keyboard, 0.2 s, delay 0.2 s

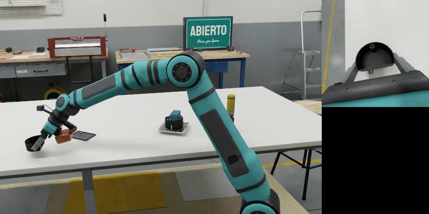R -552 552 1196, -66 74 -8, -13 -1 99, 93. Camera 607, -1 32 95, 100 2 0

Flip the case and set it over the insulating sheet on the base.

> d21 r5 w2 i2 q2 l7 x10
